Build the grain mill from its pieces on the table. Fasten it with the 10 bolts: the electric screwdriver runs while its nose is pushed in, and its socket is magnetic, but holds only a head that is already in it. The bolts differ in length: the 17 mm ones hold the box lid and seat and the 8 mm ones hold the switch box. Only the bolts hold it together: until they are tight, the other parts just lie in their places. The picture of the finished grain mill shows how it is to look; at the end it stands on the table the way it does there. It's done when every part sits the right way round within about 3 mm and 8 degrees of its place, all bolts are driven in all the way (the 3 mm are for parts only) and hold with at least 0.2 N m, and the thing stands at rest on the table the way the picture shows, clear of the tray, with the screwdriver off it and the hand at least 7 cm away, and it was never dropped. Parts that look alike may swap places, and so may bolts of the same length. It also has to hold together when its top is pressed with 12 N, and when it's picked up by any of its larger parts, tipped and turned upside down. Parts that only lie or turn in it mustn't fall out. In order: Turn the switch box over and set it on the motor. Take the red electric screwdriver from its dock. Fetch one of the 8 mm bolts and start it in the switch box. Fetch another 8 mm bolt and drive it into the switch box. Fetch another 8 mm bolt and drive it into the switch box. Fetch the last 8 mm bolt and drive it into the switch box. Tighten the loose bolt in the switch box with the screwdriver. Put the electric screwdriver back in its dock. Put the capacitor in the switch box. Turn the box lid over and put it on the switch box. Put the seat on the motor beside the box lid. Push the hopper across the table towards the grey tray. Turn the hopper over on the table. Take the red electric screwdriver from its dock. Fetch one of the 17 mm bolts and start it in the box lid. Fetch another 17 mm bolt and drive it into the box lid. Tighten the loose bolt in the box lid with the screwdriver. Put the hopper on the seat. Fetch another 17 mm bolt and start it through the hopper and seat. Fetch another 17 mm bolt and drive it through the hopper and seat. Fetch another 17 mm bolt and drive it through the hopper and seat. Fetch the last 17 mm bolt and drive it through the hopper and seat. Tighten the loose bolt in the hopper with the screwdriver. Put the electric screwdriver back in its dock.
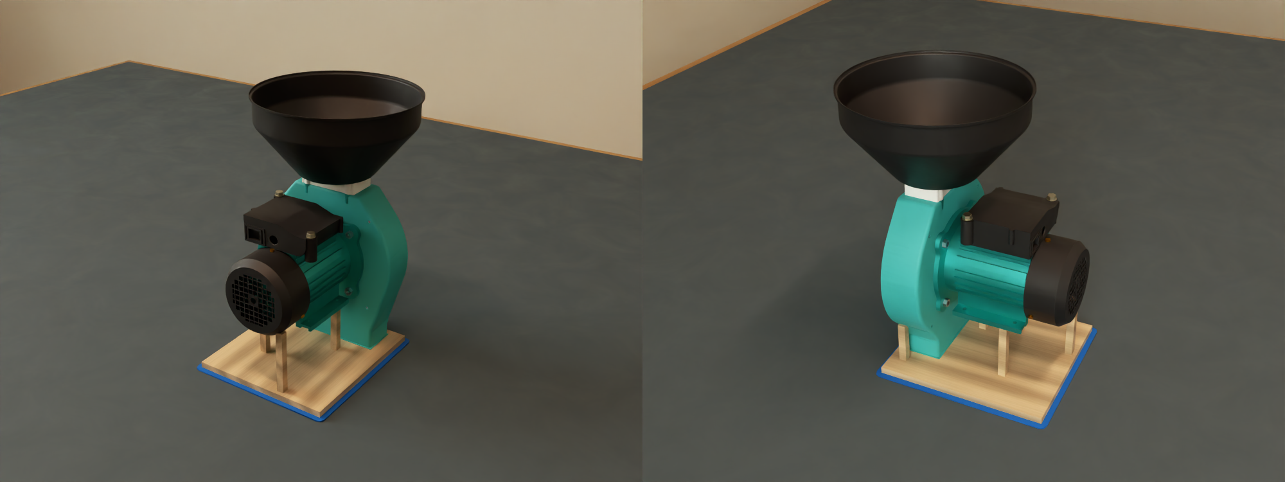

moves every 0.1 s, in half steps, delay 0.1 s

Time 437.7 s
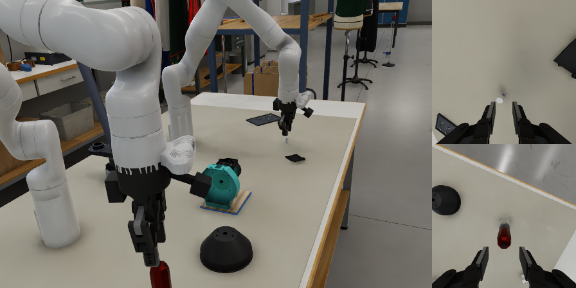C523 R471591369500600500494500400050e397497391 L562633591504595530450528418028e511497566

L498500495511450480500
L502500495510450478500
L500502496512450477500
L499502494512450477500
L500502496512448473500
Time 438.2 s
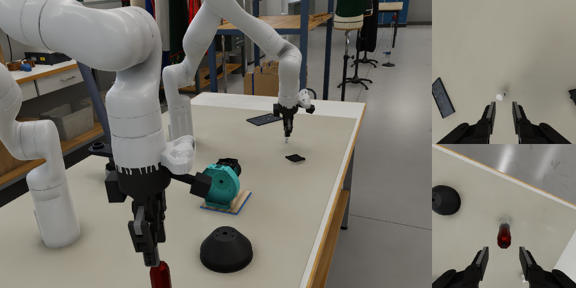C523 R471591369500600500494500400050e398497391 L562634589505591542498542409028e506504549

L502502495511448471500
L499506494511450471500e472556427
L500504496512450468500
L498506495511450466500
L500506496510450465500
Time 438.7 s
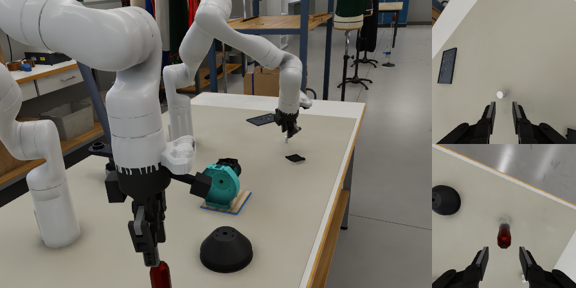C523 R471591369500600500494500400050e398497391 L562635587507584553551543425028e499517531

L498508496510450465500
L500508496510452465500
L499506498510454463500
L499506498509454461500
L499508498509456461500
